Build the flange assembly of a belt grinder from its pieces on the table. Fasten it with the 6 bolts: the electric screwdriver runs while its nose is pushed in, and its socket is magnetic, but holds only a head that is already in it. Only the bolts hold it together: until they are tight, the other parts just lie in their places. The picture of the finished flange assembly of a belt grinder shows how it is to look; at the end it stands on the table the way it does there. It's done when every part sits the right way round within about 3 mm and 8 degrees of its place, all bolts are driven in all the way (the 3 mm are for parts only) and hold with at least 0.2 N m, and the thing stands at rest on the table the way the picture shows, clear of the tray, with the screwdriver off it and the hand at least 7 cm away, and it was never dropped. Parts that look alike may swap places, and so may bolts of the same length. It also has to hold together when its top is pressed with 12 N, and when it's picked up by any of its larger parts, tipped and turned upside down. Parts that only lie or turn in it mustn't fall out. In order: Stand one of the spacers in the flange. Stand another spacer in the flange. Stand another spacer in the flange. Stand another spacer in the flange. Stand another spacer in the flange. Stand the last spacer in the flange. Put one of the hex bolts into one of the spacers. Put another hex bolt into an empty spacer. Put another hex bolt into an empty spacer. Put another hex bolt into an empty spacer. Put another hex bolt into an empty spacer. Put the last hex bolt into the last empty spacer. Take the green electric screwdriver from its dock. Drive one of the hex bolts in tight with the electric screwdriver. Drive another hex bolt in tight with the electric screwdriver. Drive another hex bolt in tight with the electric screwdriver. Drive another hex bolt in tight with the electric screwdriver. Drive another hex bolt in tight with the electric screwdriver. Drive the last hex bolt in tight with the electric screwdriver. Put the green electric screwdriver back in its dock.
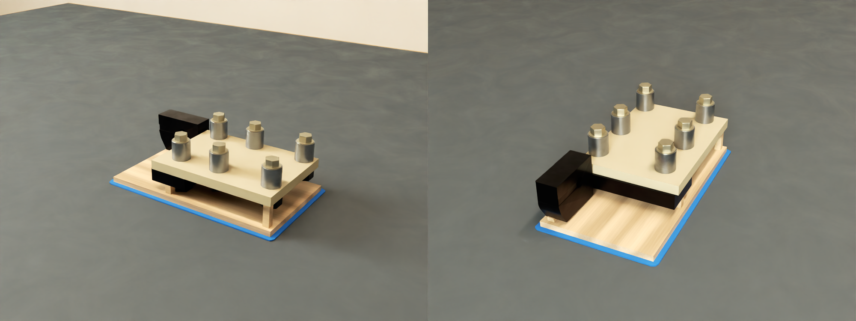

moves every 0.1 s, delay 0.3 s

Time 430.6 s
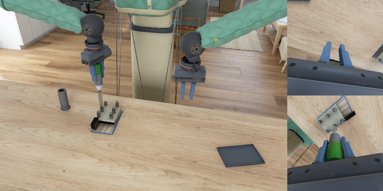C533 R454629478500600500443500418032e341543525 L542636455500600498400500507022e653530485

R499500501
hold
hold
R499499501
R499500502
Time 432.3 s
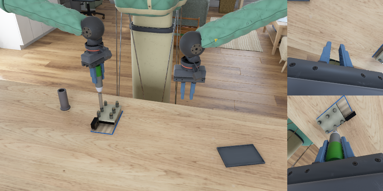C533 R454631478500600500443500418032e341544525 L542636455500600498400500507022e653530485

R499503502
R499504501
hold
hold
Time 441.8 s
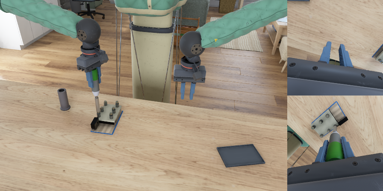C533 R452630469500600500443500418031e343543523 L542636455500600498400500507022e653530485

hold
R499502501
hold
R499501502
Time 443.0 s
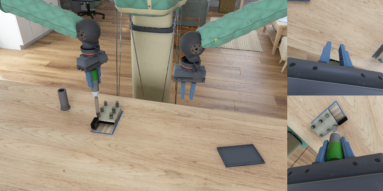C533 R451631469499600500443499418031e343543523 L542636455500600498400500507022e653530485

R499495502
R498491503
R497489504
R497490505e499494500
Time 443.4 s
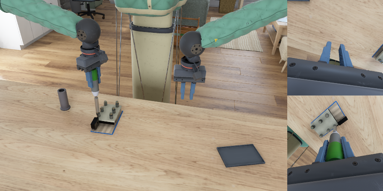C533 R451630469500600500443500418031e342543523 L542636455500600498400500507022e653530485

R497493505
R497495503
hold
hold
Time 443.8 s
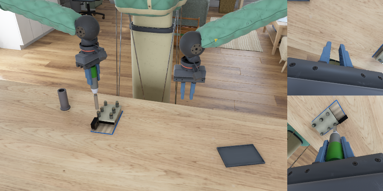C533 R451628470500600500443500418031e341542524 L542636455500600498400500507022e653529485

hold
hold
hold
hold
hold
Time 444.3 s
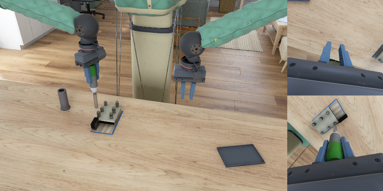C533 R450627470500600500443500418031e341541524 L542636455500600498400500507022e653529485

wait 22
R500498501
R500500498500499499500
R501502496501499499500
R500503496501500499500
R500503497
R500502498500500499500
R500501500
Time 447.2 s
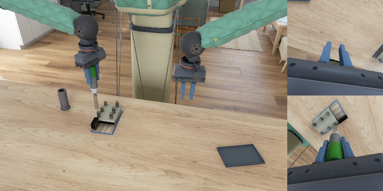C533 R450628469500600501444501417031e341541524 L542636455500600498400500507022e653529485

R500500501
R500500501
R500500501
hold
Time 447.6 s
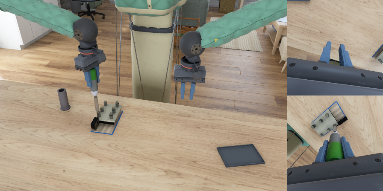C533 R451630468501600502443502418031e342542524 L542636455500600498400500507022e653529485

R500499502
R500500502
hold
R499501502
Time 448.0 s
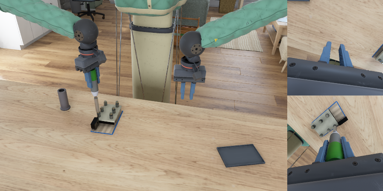C533 R451630468501600502443502418031e342543523 L542636455500600498400500507022e653529485

hold
hold
R500501501
hold
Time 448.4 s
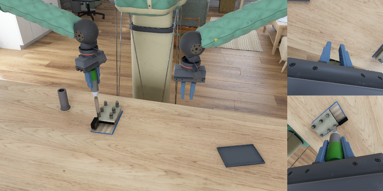C533 R451630468501600501443502418031e342543523 L542636455500600498400500507022e653529485

hold
R499502502
R499503501
R500504501
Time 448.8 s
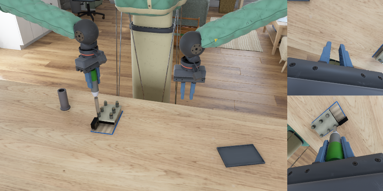C533 R451631468501600502443502418031e342543523 L542636455500600498400500507022e653529485

R500503501
hold
hold
hold
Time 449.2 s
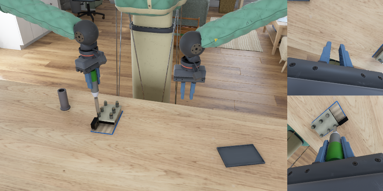C533 R451631468501600502443503418031e342543523 L542636455500600498400500507022e653529485

R501501502
R502500502499500500500
R502498503498501500500
R501498503498501500500
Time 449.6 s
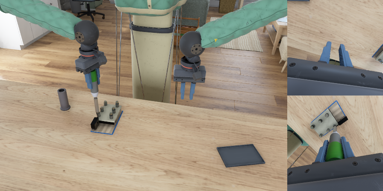C533 R451631468500600502444502417031e343543523 L542636455500600498400500507022e653529485

hold
hold
hold
hold
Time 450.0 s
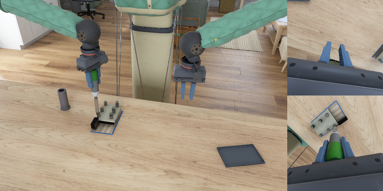C533 R451631468499600501444500417031e343543522 L542636455500600498400500507022e653529485

hold
hold
hold
hold
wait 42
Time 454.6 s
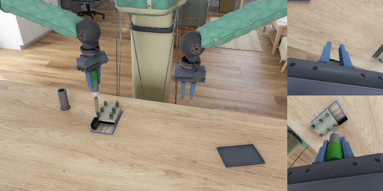C533 R451631468499600501444500417031e343543522 L542636455500600498400500507022e653529485

hold
hold
hold
hold
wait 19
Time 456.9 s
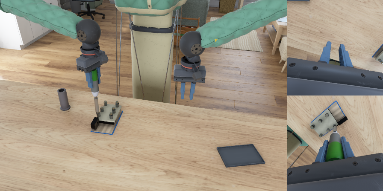C533 R451631468499600501444500417031e343543522 L542636455500600498400500507022e653529485

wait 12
R500497501
R500495502
R499491504
R497490506
R497491507
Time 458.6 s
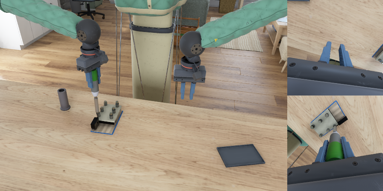C533 R451631468499600501444500417031e343543522 L542636455500600498400500507022e653529485

R497494507
hold
R499497502
hold
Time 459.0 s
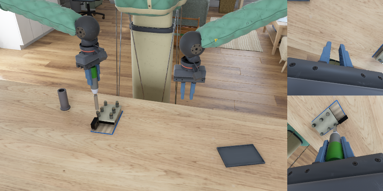C533 R451628470500600500443500418031e341542524 L542636455500600498400500507022e653529485

hold
hold
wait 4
R499498501
hold
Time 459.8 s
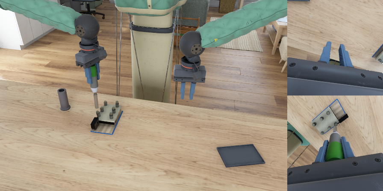C533 R450627471500600500443500418031e341542524 L542636455500600498400500507022e653529485

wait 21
R496497502
R491497502
R488499502
R489503502
R493509501e501503500
R497513501
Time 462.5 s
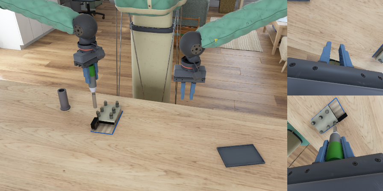C533 R448627471500600500443500418031e340541526 L542636455500600498400500507022e653529485

R500515501
R501515501
R501510501
R500504501
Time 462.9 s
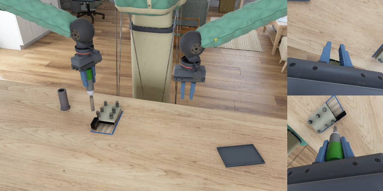C533 R446632471500600500443500418031e339542527 L542636455500600498400500507022e653529485

R501499501
R502499501
R503498500
R503497500
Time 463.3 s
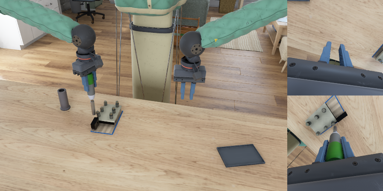C533 R446636471500600500443500418031e340545527 L542636455500600498400500507022e653529485

R502497500
R502497500
hold
R502497500
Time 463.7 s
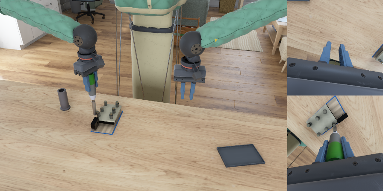C533 R448636470500600500443500418031e341545526 L542636455500600498400500507022e653529485

R501497501
R499496502
R498489502
R498481502
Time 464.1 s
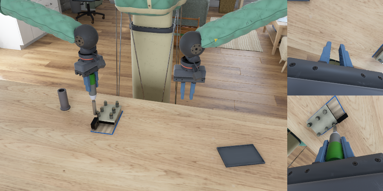C533 R448636470498600501443500418031e342545525 L542636455500600498400500507022e653529485

R499477501
R501478501
R504484501e503493493
R507491501
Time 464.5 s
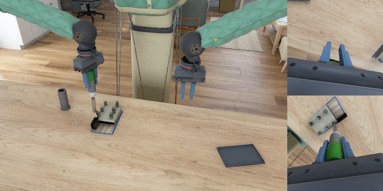C533 R448631470500600500443500418031e340544526 L542636455500600498400500507022e653529485

R506496501
R503497502
hold
hold
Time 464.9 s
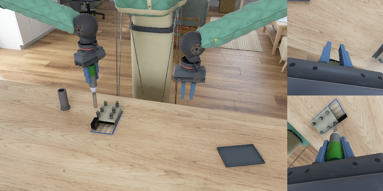C533 R450626470500600500443500418031e340541524 L542636455500600498400500507022e653530485

hold
hold
hold
hold
